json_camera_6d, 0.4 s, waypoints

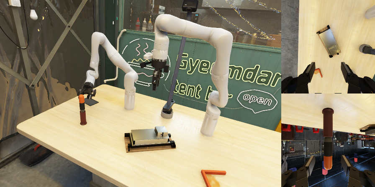R -410 29 1189, 5 64 -77, 99 4 10, 67. L 82 -45 865, -8 90 42, 27 -39 88, 66. Camera 1484, 8 -91 -42
{"right": {"position": [-0.410, 0.029, 1.189], "rotation": [-0.097, 0.766, 0.635, 0.994, 0.042, 0.102], "gripper": 0.067}, "left": {"position": [0.082, -0.045, 0.865], "rotation": [-0.959, -0.189, 0.212, 0.271, -0.388, 0.881], "gripper": 0.066}}

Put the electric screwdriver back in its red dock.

{"done": true}
